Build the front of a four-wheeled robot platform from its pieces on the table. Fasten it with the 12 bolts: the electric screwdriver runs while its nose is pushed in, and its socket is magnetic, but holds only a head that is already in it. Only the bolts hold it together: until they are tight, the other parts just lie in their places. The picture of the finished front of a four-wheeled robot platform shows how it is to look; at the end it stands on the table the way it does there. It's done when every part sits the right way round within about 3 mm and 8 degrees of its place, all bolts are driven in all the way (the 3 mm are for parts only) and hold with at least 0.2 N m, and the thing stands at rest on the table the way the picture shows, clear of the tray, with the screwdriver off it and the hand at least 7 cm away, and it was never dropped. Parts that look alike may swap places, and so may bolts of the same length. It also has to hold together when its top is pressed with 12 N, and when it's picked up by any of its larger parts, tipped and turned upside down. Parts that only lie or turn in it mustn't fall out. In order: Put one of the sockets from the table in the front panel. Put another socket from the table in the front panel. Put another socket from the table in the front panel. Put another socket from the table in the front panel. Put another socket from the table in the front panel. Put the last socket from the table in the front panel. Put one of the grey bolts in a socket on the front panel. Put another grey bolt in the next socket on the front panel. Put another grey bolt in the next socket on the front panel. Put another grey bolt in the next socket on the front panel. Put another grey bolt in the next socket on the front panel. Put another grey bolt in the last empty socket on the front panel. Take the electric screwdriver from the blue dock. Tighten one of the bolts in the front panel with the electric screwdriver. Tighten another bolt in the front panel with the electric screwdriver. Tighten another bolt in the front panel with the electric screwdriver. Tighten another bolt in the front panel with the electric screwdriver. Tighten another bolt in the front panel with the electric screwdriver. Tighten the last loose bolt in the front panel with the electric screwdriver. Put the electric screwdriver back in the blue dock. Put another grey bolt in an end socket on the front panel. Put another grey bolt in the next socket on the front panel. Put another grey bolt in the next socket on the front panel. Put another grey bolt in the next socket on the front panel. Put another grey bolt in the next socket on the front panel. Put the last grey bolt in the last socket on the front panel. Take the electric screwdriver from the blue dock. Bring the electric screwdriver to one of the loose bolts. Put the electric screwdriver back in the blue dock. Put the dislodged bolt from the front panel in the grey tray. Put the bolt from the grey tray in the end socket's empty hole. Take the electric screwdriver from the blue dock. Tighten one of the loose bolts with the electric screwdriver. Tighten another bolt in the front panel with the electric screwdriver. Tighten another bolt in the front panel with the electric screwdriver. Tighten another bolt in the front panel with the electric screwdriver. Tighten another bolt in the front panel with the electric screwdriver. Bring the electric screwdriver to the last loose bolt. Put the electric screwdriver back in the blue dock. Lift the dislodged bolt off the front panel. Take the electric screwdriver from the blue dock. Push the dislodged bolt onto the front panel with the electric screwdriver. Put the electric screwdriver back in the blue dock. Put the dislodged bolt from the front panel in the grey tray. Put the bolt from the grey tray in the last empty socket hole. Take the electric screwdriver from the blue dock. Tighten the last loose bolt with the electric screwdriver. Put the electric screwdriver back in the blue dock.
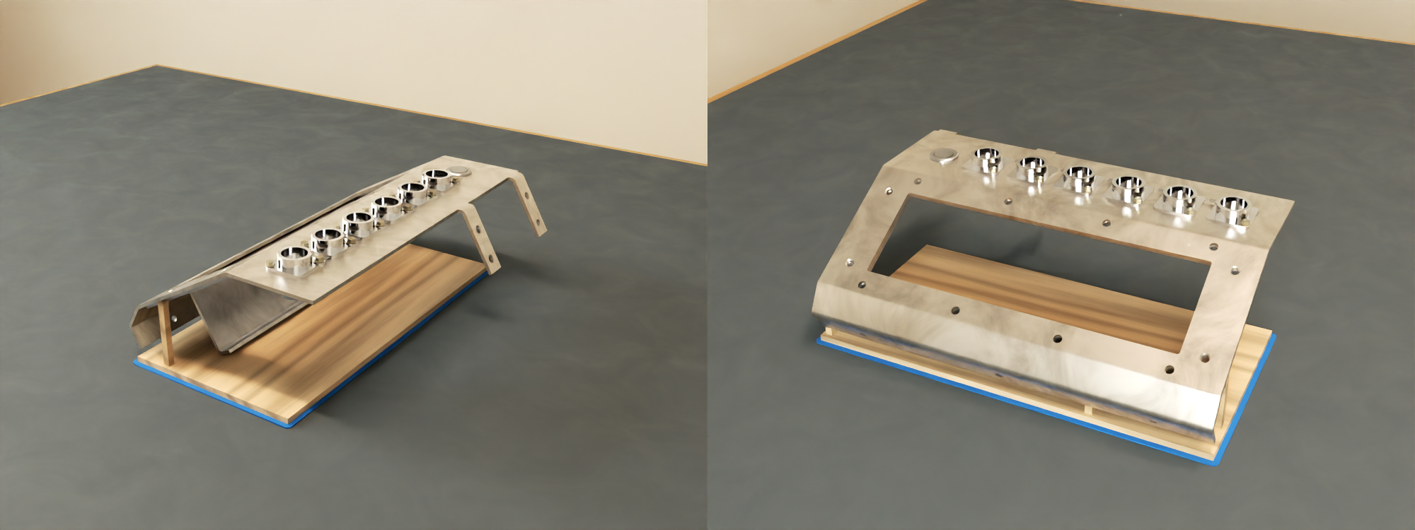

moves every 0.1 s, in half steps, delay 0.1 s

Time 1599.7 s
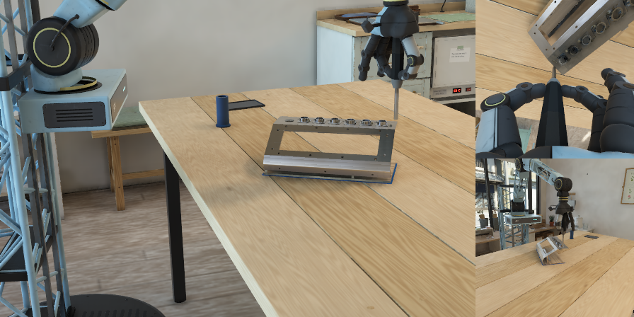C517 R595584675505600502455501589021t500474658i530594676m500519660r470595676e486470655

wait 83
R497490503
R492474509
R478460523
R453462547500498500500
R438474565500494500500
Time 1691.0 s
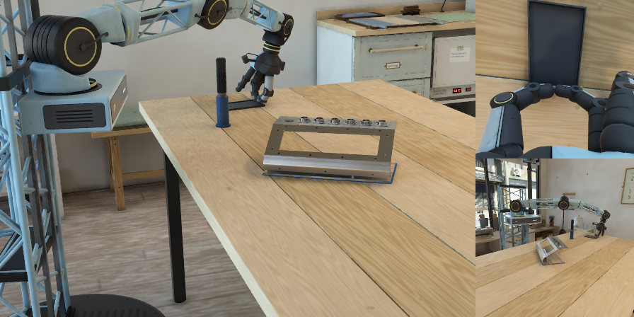C517 R516638860472596500465490593000t500487658i530615665m500510660r470611668e475544764

R502498501
hold
R500496500
R500494500m500497499
R498492499
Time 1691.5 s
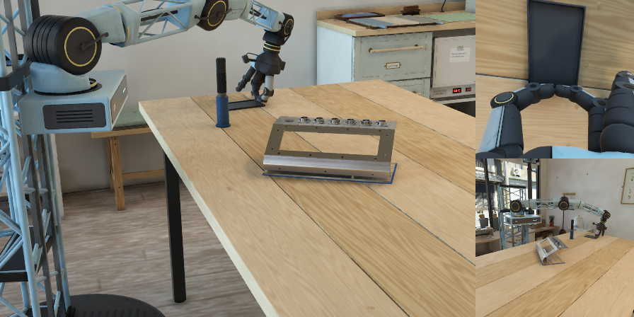C517 R516638860472596500465490593000t500488657i530615665m500509660r470611668e475545765

R497488497
R495484496
R490484494
R482488490
R483492489
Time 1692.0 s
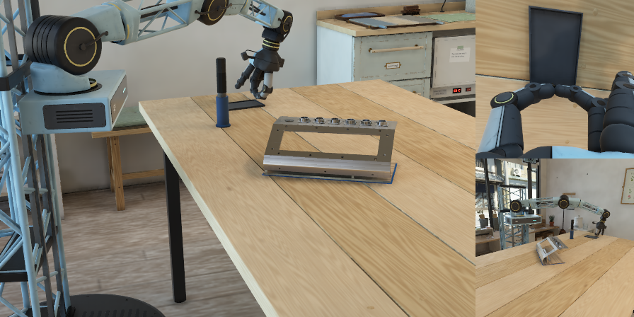C517 R515635859472596500465490593000t500488657i530615665m500509660r470611668e475540764

R488494493
R494498495
hold
hold
hold
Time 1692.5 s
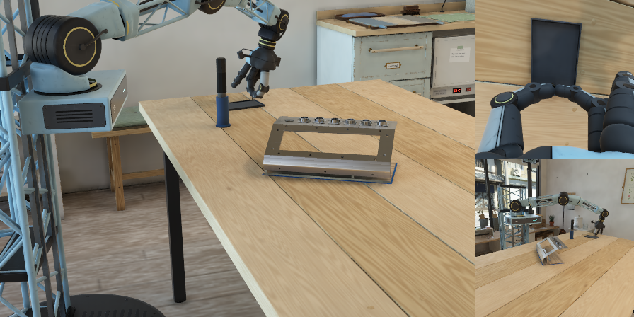C517 R512634858472596500465490593000t500488657i530615665m500509660r470611668e476533762

hold
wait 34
Rt500501500
hold
hold
hold
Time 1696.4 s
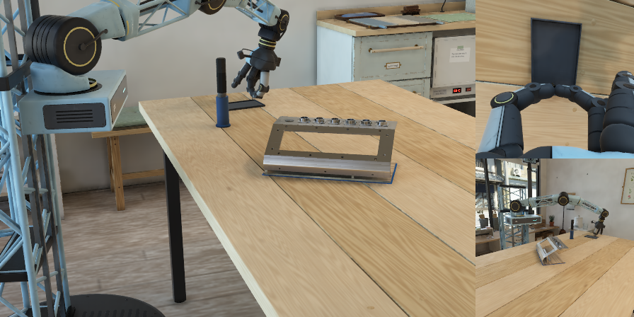C517 R512634858472596500465490593000t500488658i530615665m500509660r470611668e476533762

hold
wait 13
R502490491
R508476478
R519460456
R530452433
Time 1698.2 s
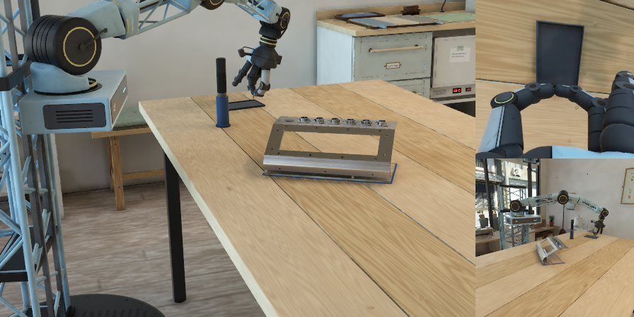C517 R514631854472596500465490593000t500488658i530615665m500509660r470611668e477530760

R538450417500504500500
R538450411502510501500
R535450412502516501500
R535450412502520501500
R535452415502522501500
